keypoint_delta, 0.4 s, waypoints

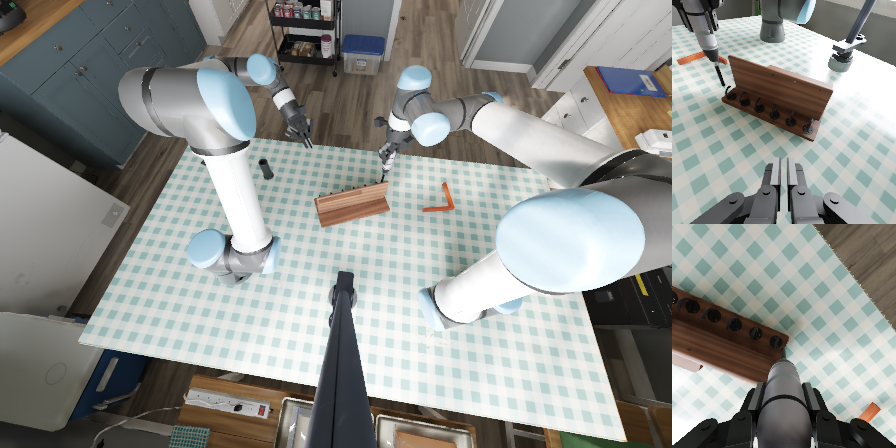R 195 632 563, 0 100 1, 78 0 63, 36. L -112 664 664, 47 63 -62, -76 -8 -65, 6. Camera 842, 0 91 42, 100 0 0

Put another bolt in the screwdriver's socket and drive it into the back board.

R498514499507500506493500495 L413493500471539527475541535
